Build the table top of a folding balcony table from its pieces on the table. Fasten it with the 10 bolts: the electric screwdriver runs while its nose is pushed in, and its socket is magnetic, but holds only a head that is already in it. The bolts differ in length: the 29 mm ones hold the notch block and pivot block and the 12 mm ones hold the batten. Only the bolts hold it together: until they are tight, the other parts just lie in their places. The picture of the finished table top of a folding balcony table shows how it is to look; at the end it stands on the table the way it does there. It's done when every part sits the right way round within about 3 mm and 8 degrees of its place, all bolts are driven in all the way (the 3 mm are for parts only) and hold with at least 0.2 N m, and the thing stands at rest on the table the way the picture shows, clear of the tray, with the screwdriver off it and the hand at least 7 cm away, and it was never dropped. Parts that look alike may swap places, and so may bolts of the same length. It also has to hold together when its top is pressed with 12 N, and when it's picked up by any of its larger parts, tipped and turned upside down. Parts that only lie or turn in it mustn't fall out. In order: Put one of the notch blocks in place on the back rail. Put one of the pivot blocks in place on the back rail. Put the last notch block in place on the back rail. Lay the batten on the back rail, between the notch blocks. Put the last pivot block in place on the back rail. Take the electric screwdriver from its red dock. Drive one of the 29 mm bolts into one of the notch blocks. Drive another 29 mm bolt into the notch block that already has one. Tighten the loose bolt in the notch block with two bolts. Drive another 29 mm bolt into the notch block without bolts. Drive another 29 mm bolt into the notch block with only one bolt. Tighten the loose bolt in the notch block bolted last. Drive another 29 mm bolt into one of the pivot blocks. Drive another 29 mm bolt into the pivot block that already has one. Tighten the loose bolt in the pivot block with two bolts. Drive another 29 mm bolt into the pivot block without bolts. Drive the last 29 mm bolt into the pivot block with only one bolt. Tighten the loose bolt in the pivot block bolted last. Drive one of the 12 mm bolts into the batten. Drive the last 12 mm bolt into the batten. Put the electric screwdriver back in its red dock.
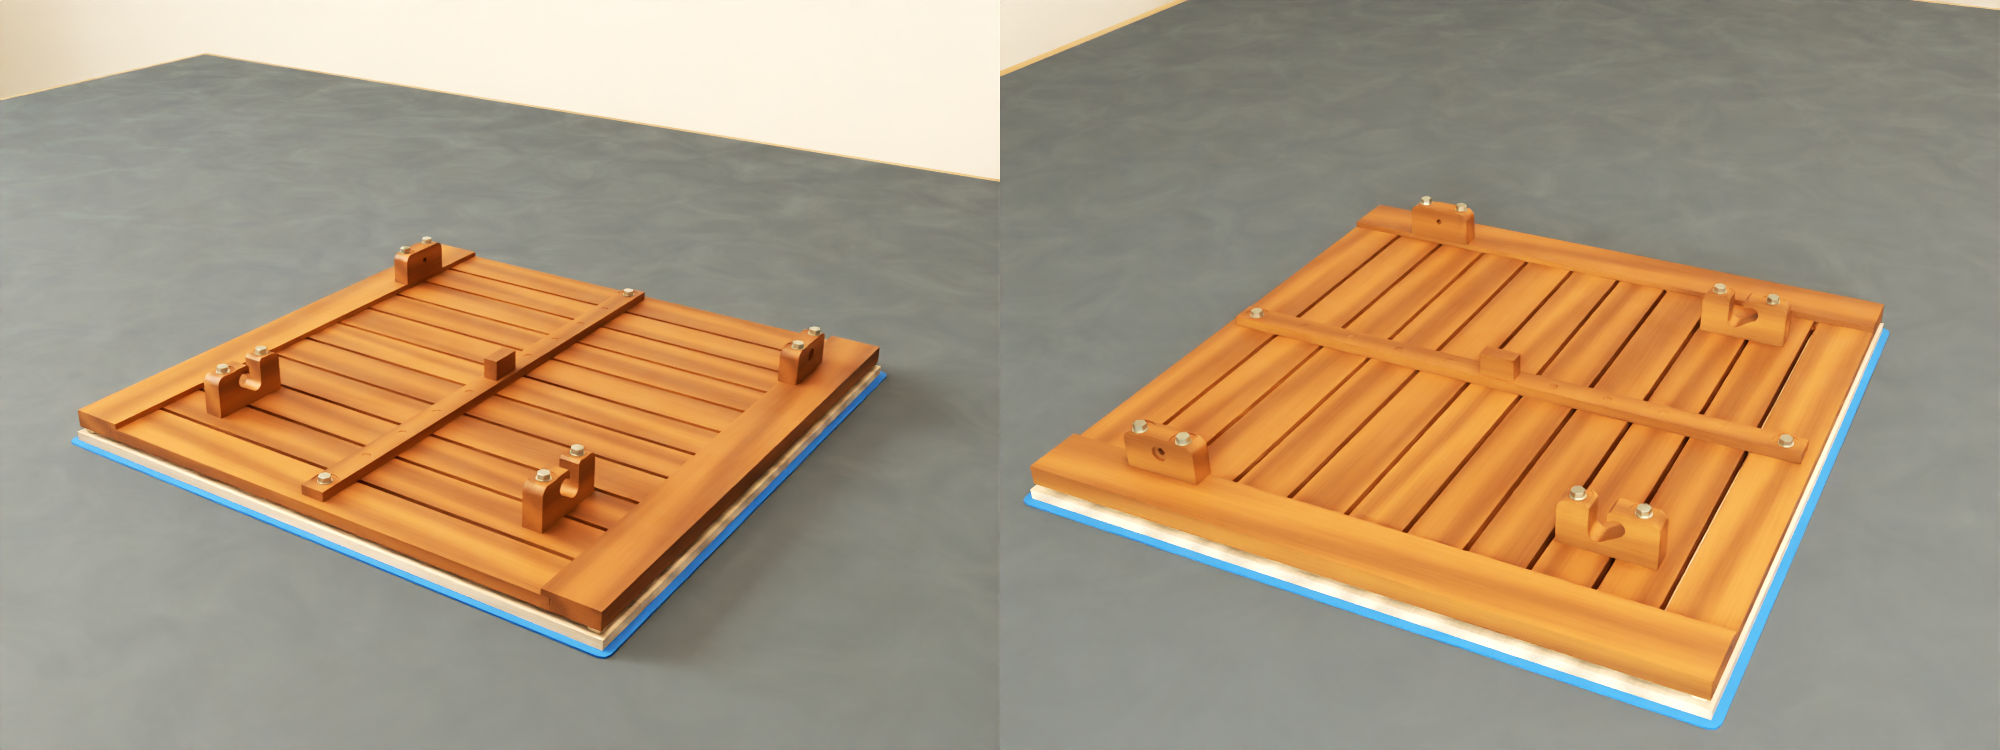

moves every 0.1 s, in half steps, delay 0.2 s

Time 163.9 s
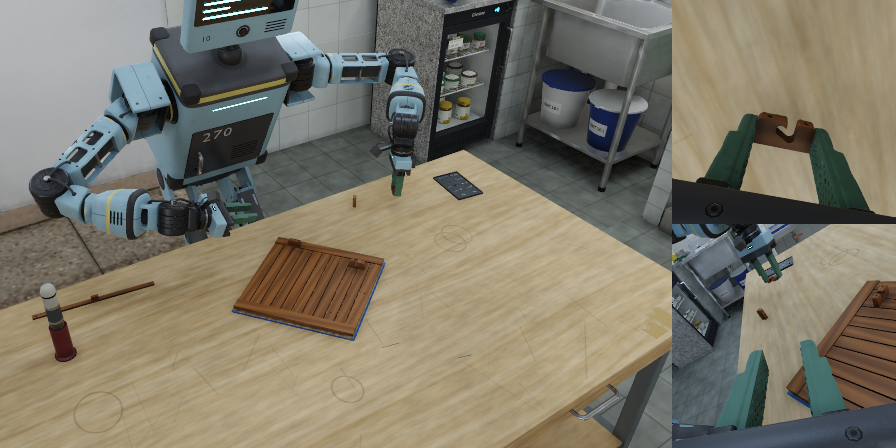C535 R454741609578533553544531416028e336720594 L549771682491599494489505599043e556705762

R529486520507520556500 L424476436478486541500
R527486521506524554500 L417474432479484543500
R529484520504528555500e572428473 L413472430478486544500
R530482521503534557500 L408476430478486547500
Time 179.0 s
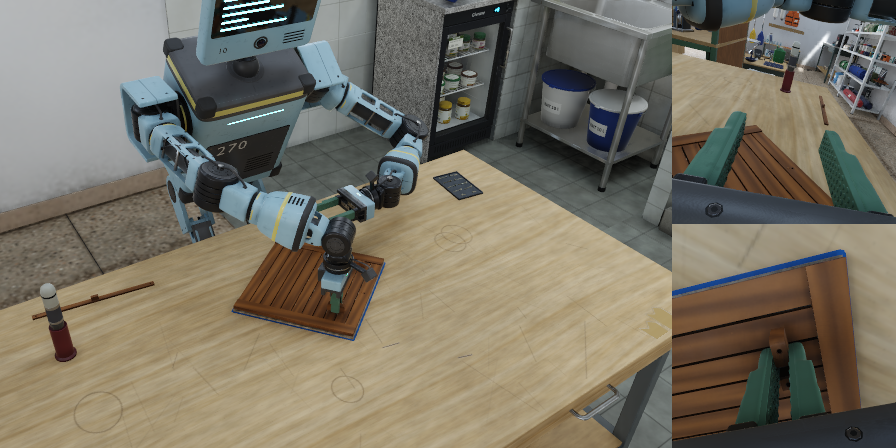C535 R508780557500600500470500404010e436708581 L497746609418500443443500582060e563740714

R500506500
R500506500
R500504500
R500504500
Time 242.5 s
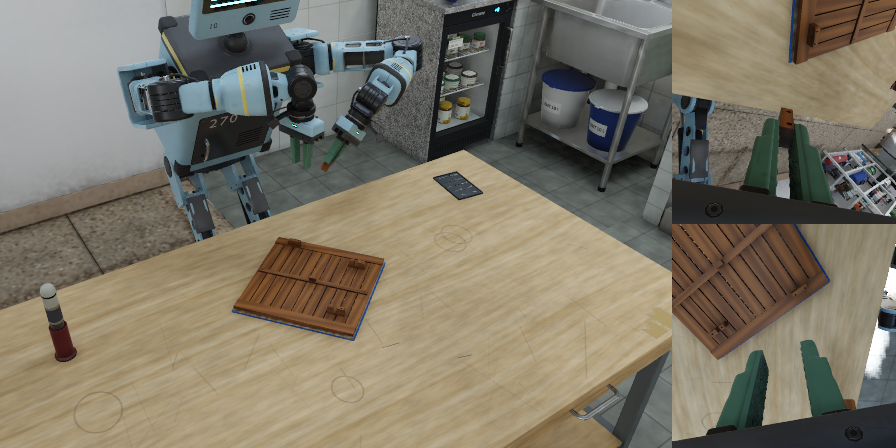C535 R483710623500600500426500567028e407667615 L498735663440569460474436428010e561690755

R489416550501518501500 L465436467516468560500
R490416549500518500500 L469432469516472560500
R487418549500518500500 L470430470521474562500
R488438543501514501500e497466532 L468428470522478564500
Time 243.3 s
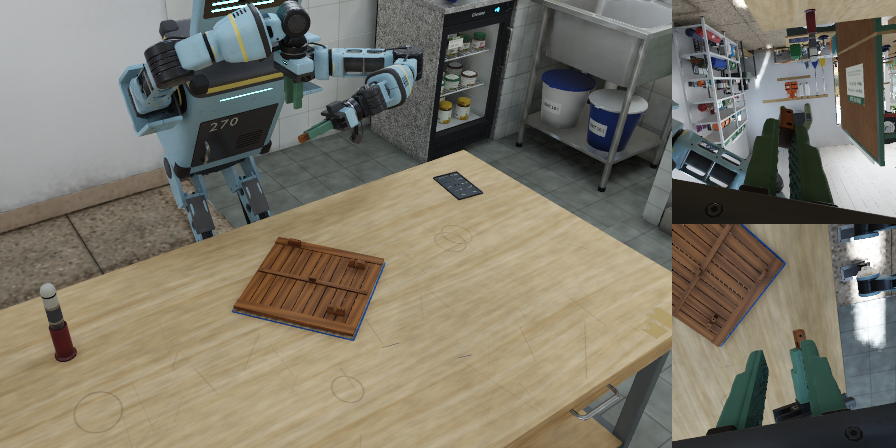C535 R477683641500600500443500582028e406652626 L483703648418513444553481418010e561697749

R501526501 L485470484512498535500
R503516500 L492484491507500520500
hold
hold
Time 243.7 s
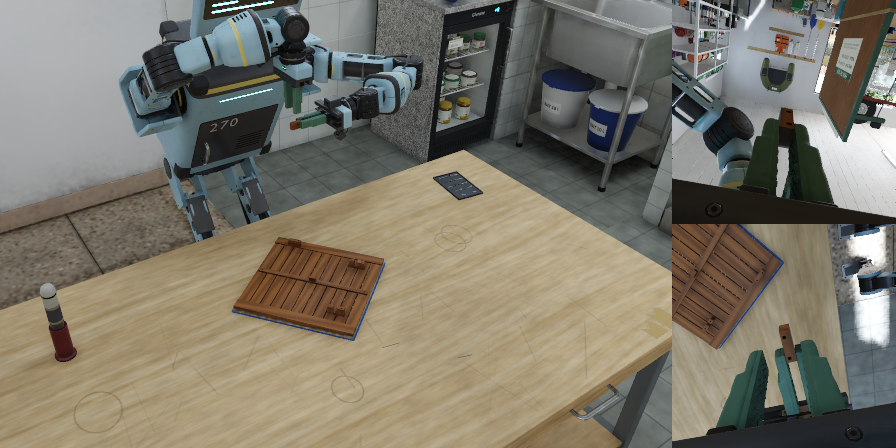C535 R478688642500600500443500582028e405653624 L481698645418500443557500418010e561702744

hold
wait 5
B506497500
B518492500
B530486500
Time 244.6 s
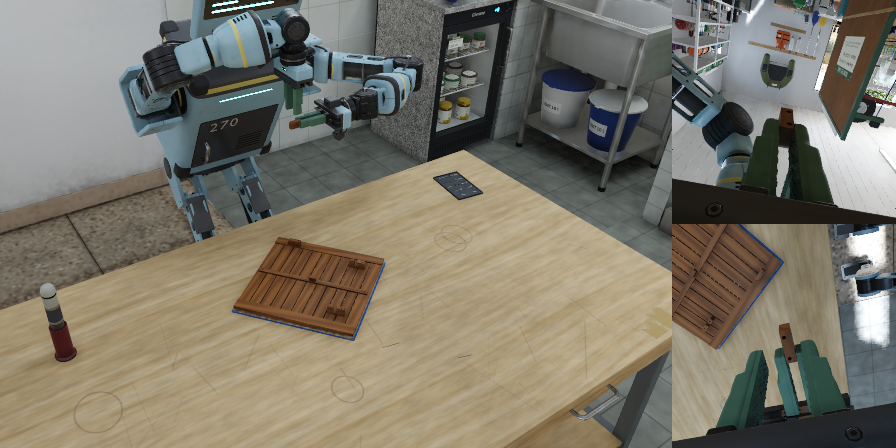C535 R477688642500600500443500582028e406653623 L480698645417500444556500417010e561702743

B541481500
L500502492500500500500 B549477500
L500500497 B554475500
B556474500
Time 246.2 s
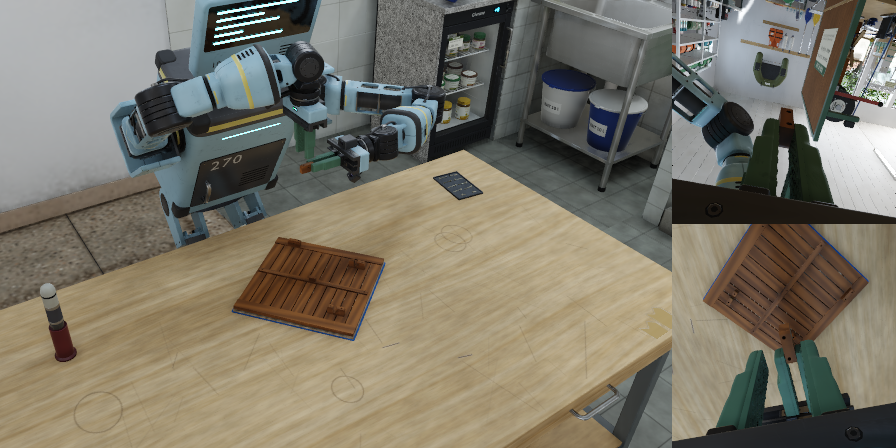C535 R487688585500600500443500582028e415653567 L490697588418500443557500418010e570702687

hold
hold
hold
hold
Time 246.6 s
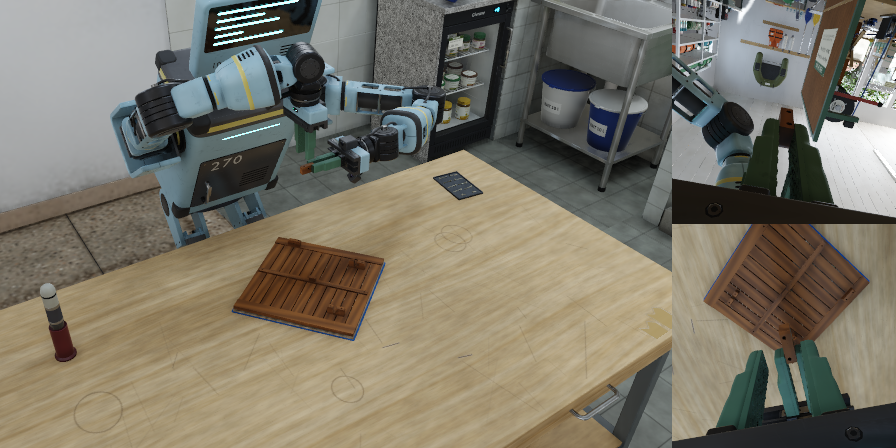C535 R487688585500600500443500582028e415653567 L490697588418500443557500418010e570702687

hold
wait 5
R499500501 L499500501
R496500504 L496500504
R493498507 L494500505
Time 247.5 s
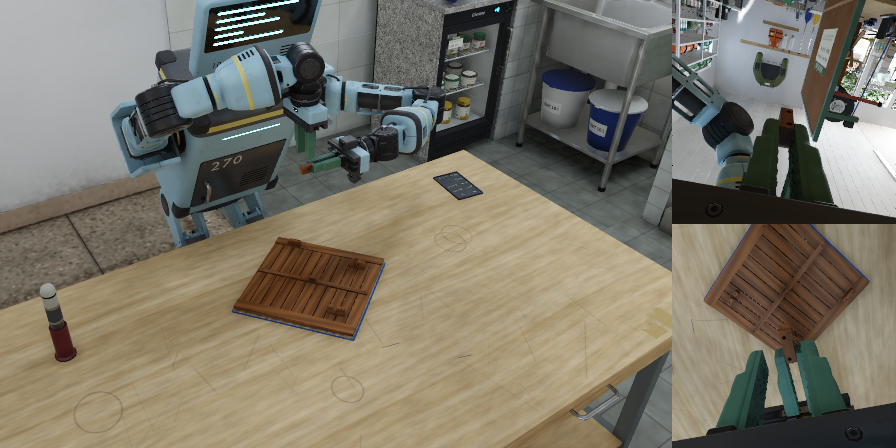C535 R487688585500600500443500582028e415653567 L490697588418500443557500418010e570702687

R491500508 L493498507
L494498505
R497500503 L497500503
hold
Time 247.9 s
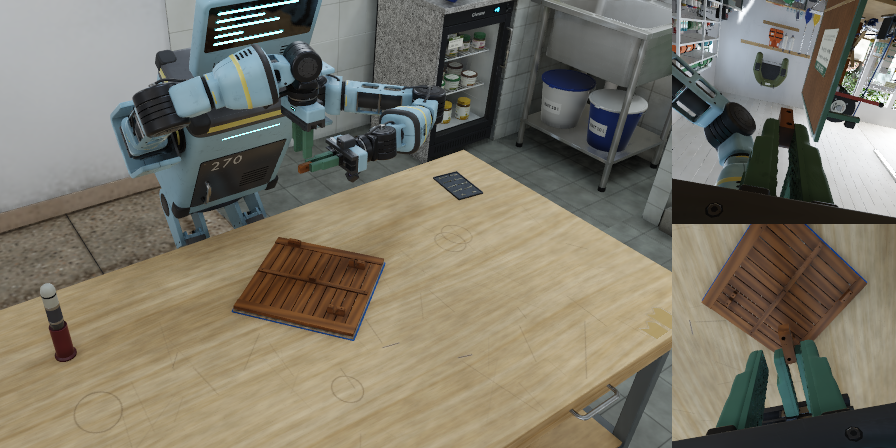C535 R485688586500600500443500582028e414653566 L489697589418500443557500418010e571702688

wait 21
R500506500
R501512499
R501522499
R500532500
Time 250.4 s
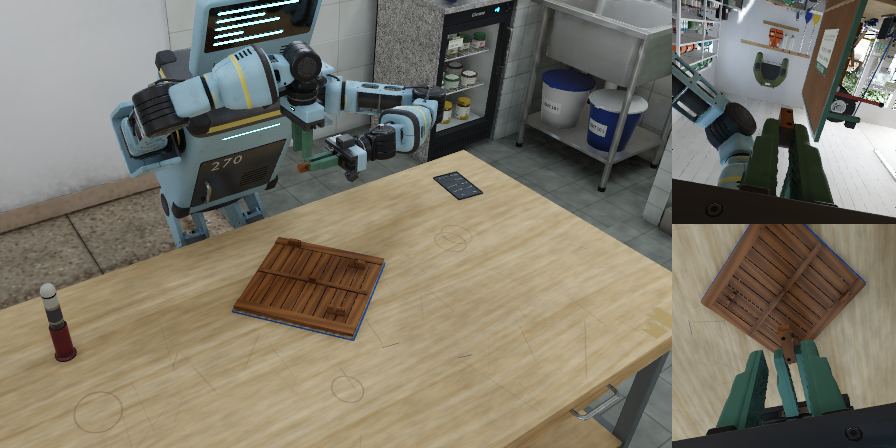C535 R485688586500600500443500582028e414653566 L488697589418500443557500418010e571702688

R499536501501500501500
R499534501
R499528501
R499518501
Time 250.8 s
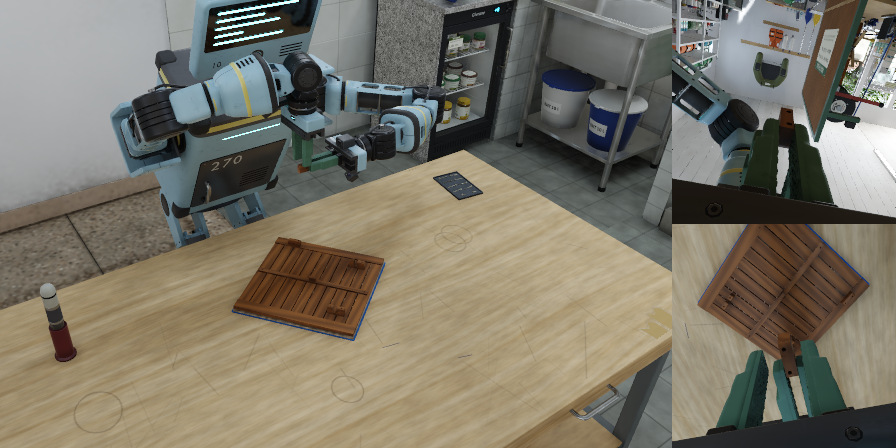C535 R485695586499600500443499582028e414656564 L488697589418500443557500418010e571702688

R499510501
R500504500
hold
R500500500500500500472
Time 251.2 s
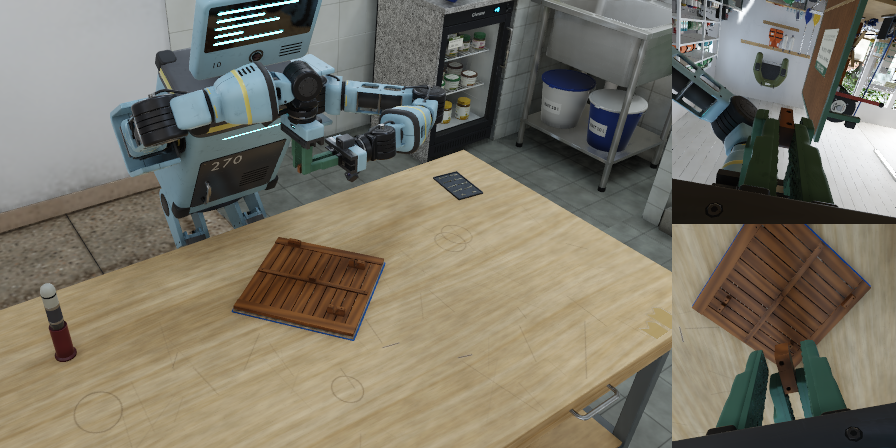C535 R485699586499600500443499582028e413657563 L488697589418500443557500418010e571702688

hold
hold
hold
hold
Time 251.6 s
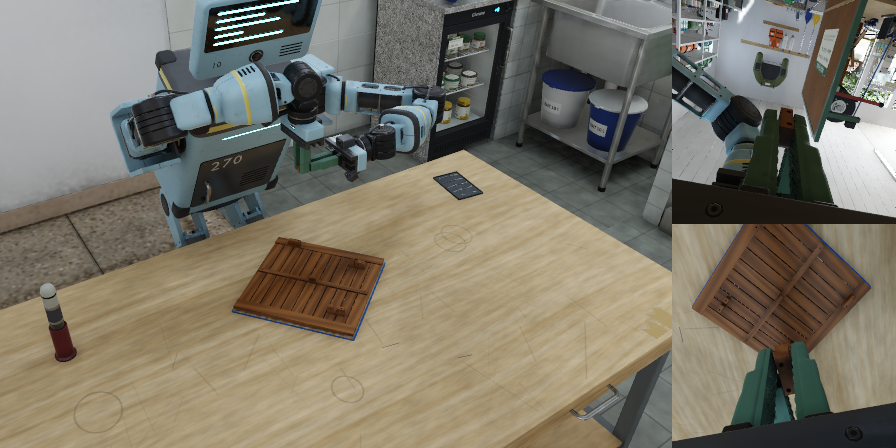C535 R485699586499600500443499582010e413657563 L488697589418500443557500418010e571702688

hold
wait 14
L500500500500500500516
hold
hold
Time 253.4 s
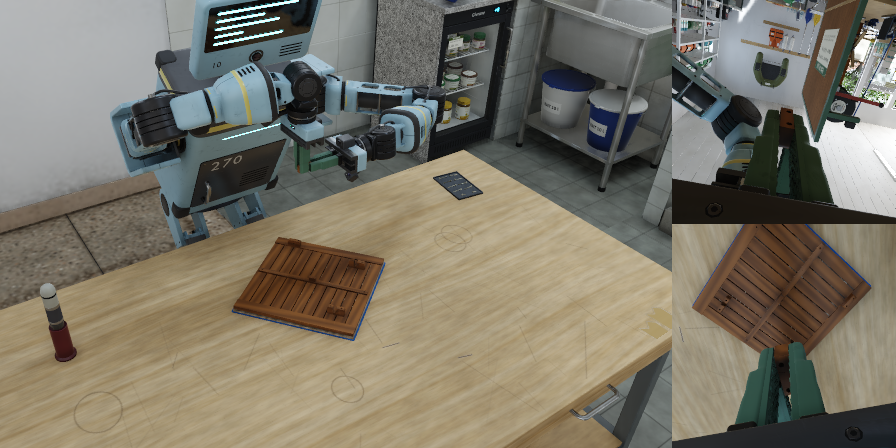C535 R485699586499600500443499582010e413657563 L488697589418500443557500418018e571702688

hold
L503500503
L511502506
R500496500 L527502516
R500488500 L547500528
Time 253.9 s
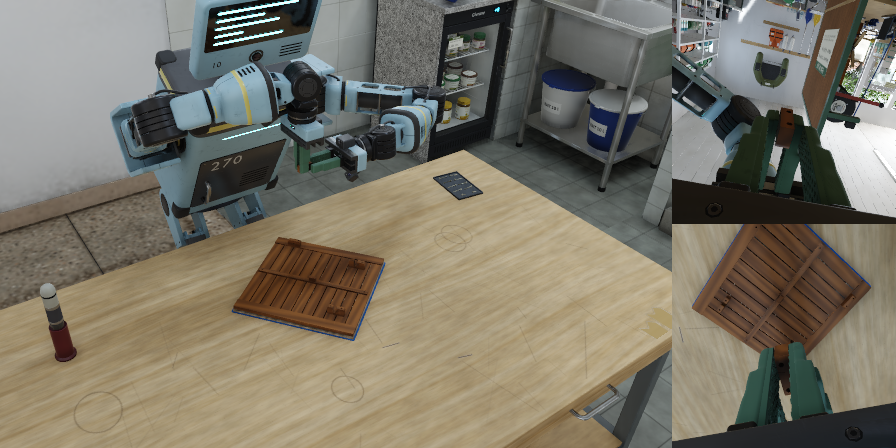C535 R485699586499600500443499582010e413657563 L489697589418500443557500418026e571702689

R500478500500498500500 L560500540
R499470499500494500500 L568502546
R496474496500482500500 L560502543
R492488494500466500500 L541500531
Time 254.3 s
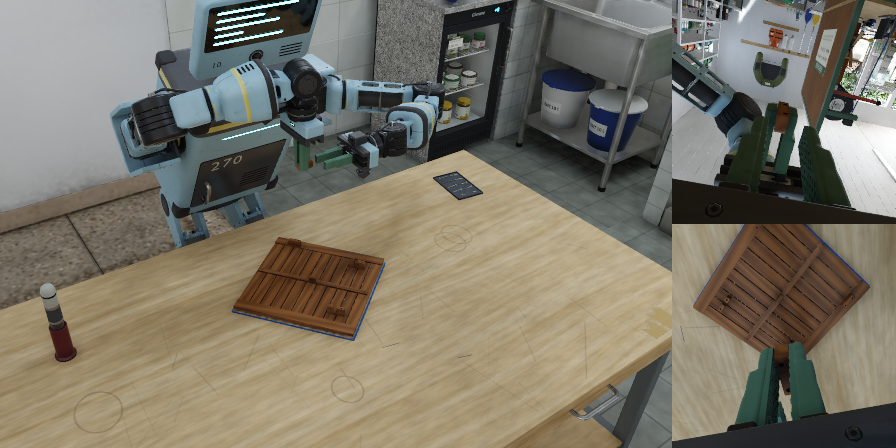C535 R485695586499600501442499582010e413656564 L500698596418500443557500418026e571703701

R489508491500450500500 L522500515
R488526489500434500500
R487536488500426500500
R487538488500424500500
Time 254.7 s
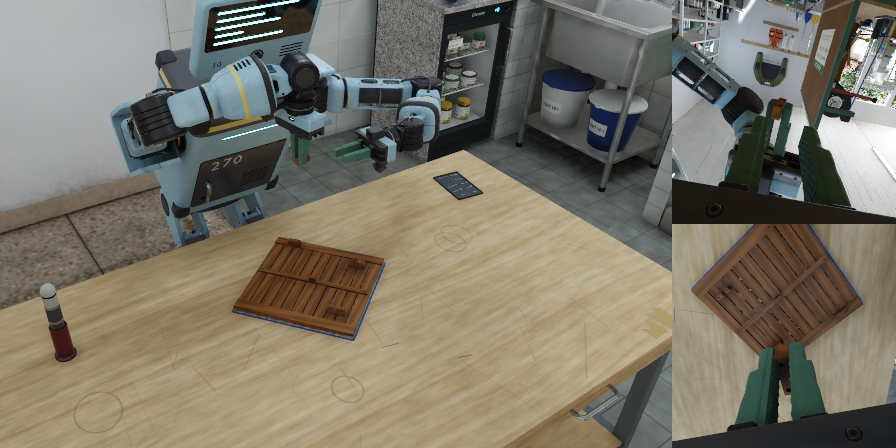C535 R483694585499600500421499561010e412659561 L507698602418500443557500418026e571703708

R485538489500422500500 L500498500
R485538489500422500500
R485538489500422500500
R485538489500422500500e480516486
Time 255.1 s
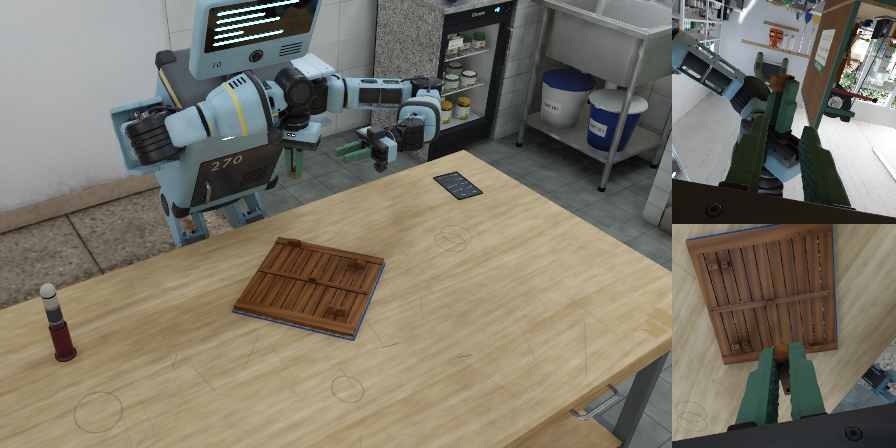C535 R481703582500600500400500507010e410668556 L507698602418500443557500418026e571703708

R485538489500422500500e477510489
R488538492501422499500
R488540492501422499500
R486538491500422500500
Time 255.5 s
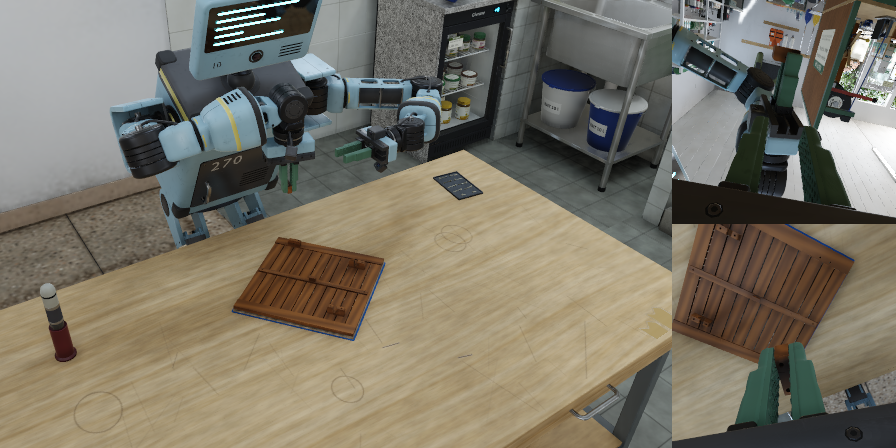C535 R477712580500600500417500444010e407673553 L507698602418500443557500418026e571703708

R487540488500422500500
R487540488500422500500e487532488
R487540488500422500500
R487540488500422500500
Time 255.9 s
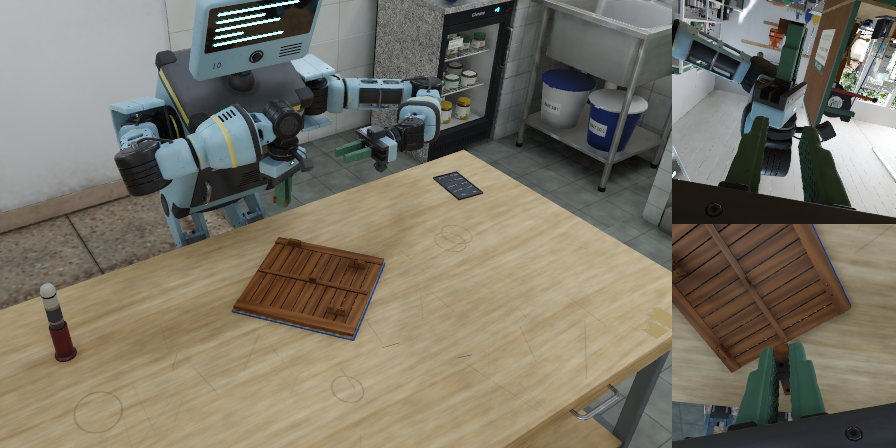C535 R475720578500600501455501411010e404681549 L507698602418500443557500418026e571704708

R487538488500422500500
R485538489500422500500
R484538491500422500500e482528492
R484538488500422500500
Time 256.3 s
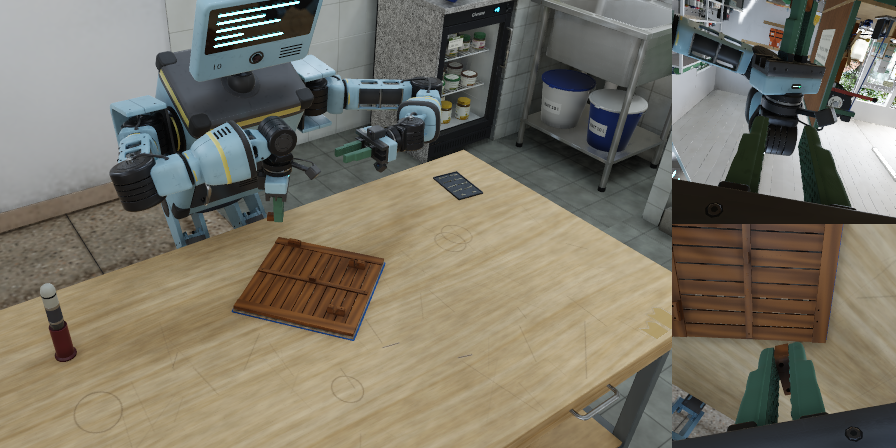C535 R472728576500600500512500401010e401689547 L507698602418500443557500418026e571704708

R485538486500422500500
R487538485500422500500
R487538488500422500500e480524496
R486538491500422500500
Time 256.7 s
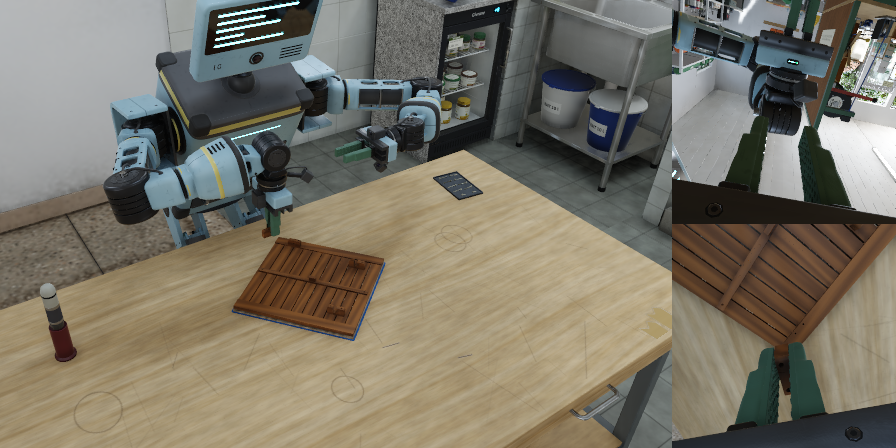C535 R468738573500600501570500429010e397695545 L507698602418500443557500418026e571704708

R485540492500422500500
R485542492500422500500 L500504500500500500500
R485538489500422500500
R485540489500422500500
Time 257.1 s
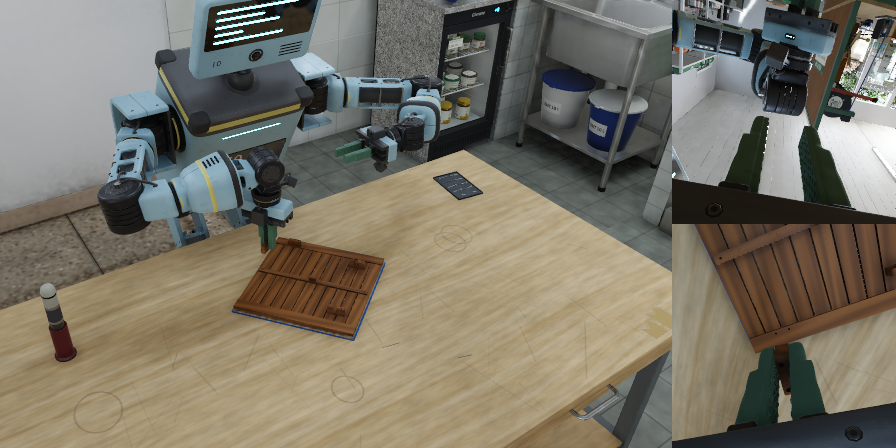C535 R465745571500600501596500473010e392701545 L507698602418500443557500418026e571703708

R482540489500422500500e477516499
R482540489500422500500
R482538489500422500500
R484540491500422500500 L500498500
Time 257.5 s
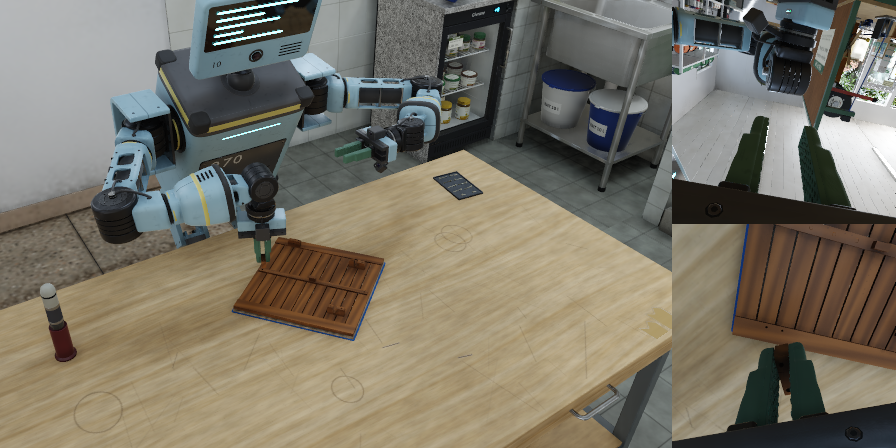C535 R461754569500600501595500531010e388705545 L507698602418500443557500418026e571703708

R484540491500422500500
R485538489500424500500
R488540489500432500500e484510501
R491546490500446500500
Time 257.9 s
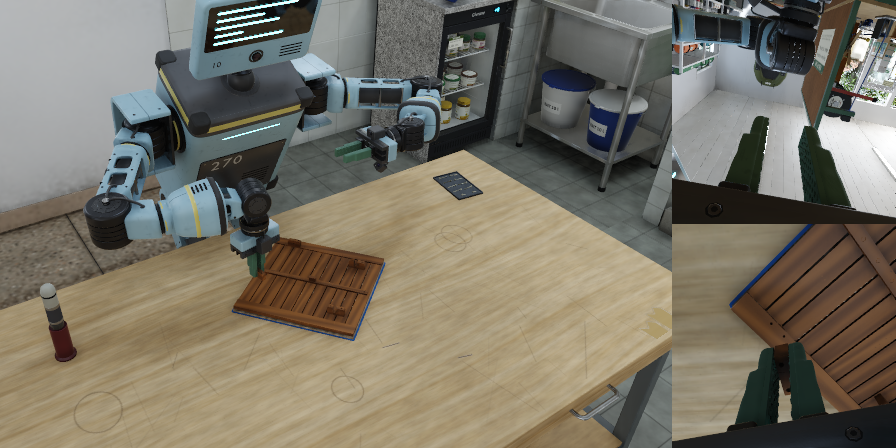C535 R457763566500600501562499578010e383709545 L507698602418500443557500418026e571703708

R493548493500464500500
R496546498500482500500
R499540499
R500530500500498500500
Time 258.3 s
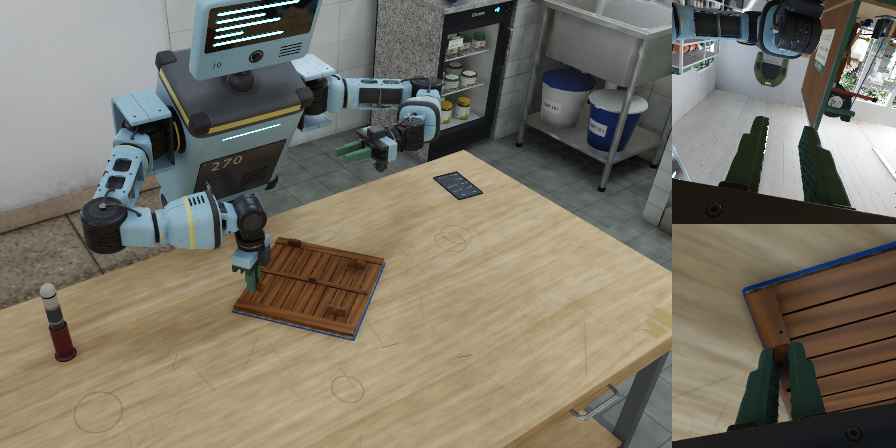C535 R455774564499600501531499595010e381713545 L507698602418500443557500418026e571703708

R500518500
hold
hold
hold
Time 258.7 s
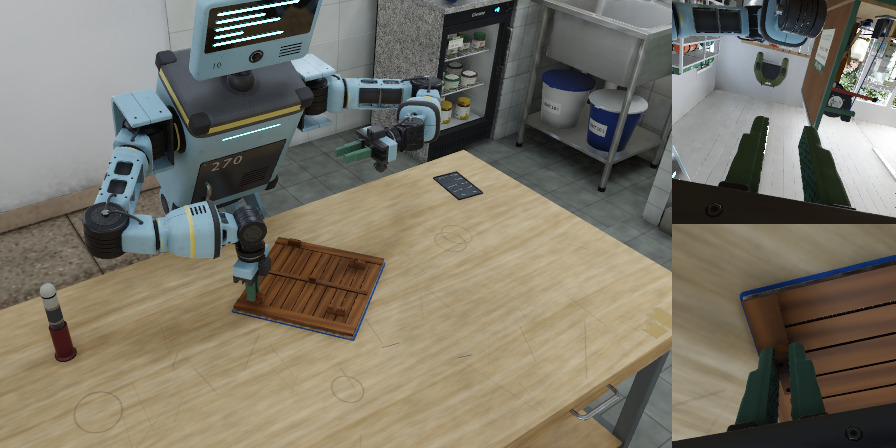C535 R455778564499600501530499595010e381715546 L507698602418500443557500418026e571703708

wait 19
R500502500
R503506500
R501510499
R501510499
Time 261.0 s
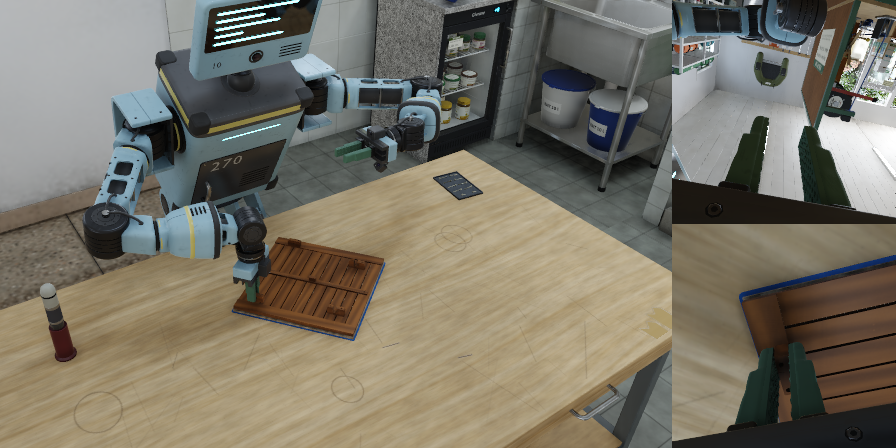C535 R456779564499600501530499595010e382716546 L507698602418500443557500418026e571703708

R500510497
R500506500
R500504500
R501504499
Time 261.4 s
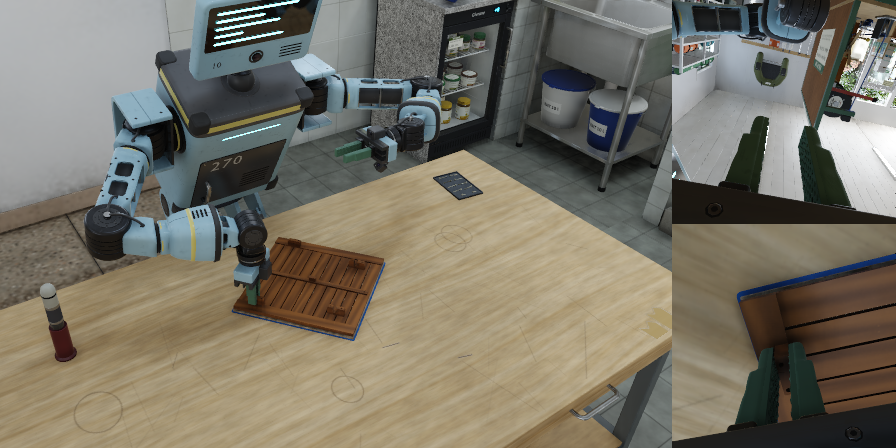C535 R456780564499600501530499595010e382716546 L507698602418500443557500418026e571703708

R501504499
R500504500
R500504500
R500504500
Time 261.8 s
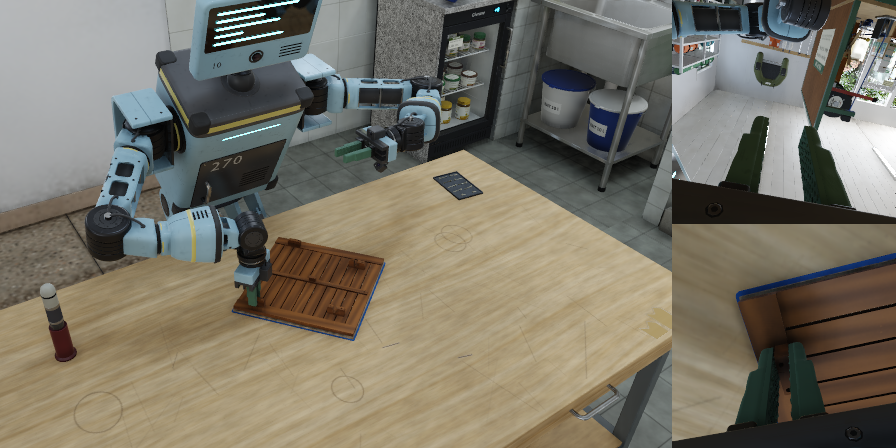C535 R456781564499600501530499595010e382717546 L507698602418500443557500418026e571703708

R500504500
R499504501
R500500500
hold
R500500500
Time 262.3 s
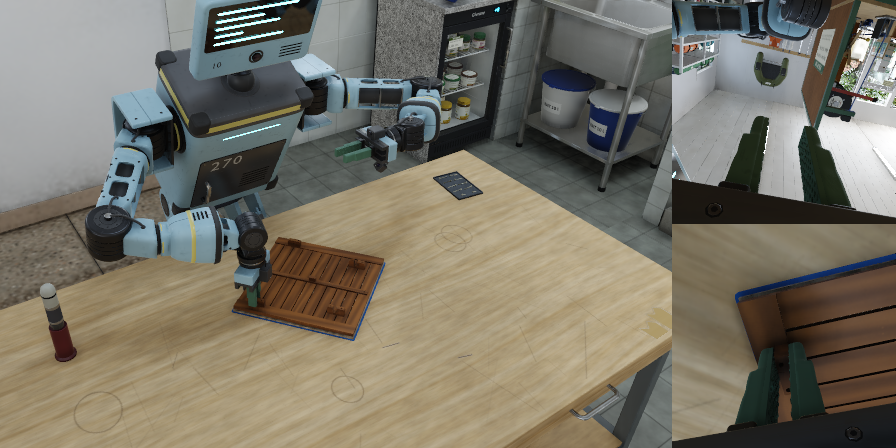C535 R456782564499600501530499595010e382717546 L507698602418500443557500418026e571703708

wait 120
R500500500500500500514
R500500500500500500512 L503502500497500494500
L505508503492500485500
R500494500 L510514505483502472500
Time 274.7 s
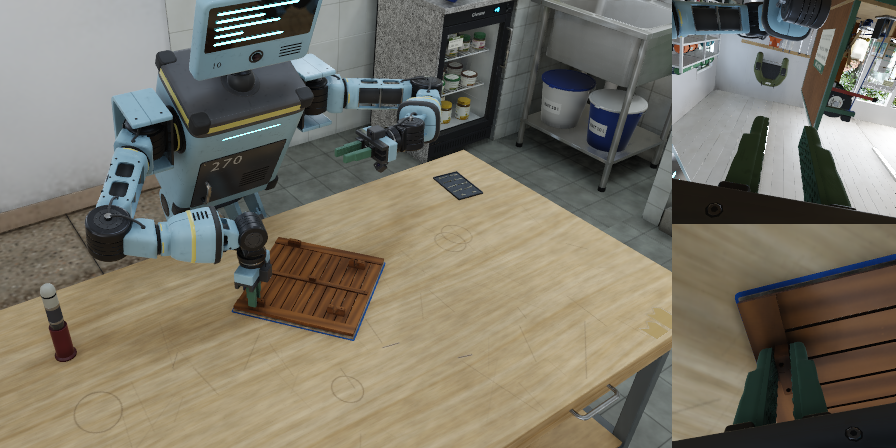C535 R456782564499600501530499595022e382717546 L508698602418501443557496418026e571703708

R499488499 L512520508475504458500
R496474496 L516526509472508447500
R489458491500502500536 L521530511469512442500
R477450483500510500500 L522530510468514440500
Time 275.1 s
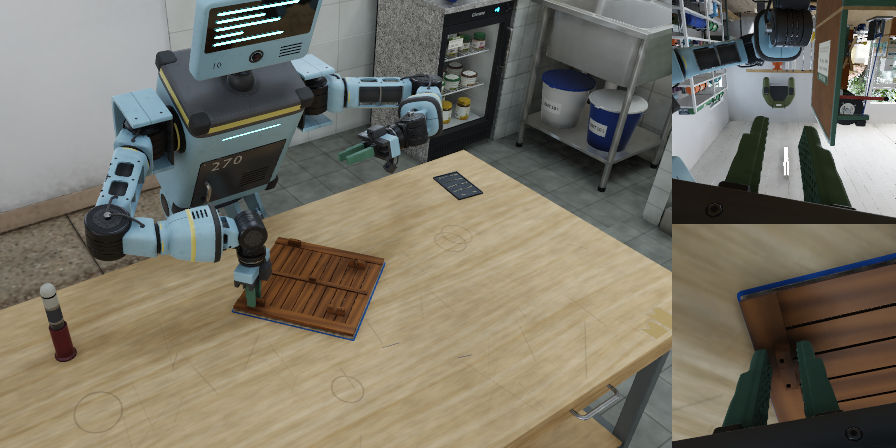C535 R455778563499600501530499595022e381716546 L511703604418518445546464419026e571701709

R462448475500524500500 L522528513468516440500
R448454466500542500500 L522528513469522442500
R443458460500558500500 L521530511469526442500
R439464456500568500500 L521530508471528443500
